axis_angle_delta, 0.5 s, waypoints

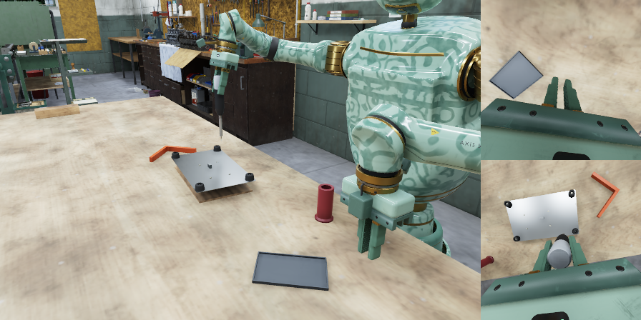R 464 -415 1029, 27 1 -96, 0 -100 -1, 31. L 519 301 872, -1 1 -100, -1 100 1, 12. Base. Camera 958 655 1251, -44 -82 -37, -88 48 -2

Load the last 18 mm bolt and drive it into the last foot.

right position: -0.5 -4.9 -1.9; rotation: -0.82 0.19 -0.54 0.3; gripper: 0.0
left position: 0.0 0.0 0.0
base: 0.0 0.0 0.0
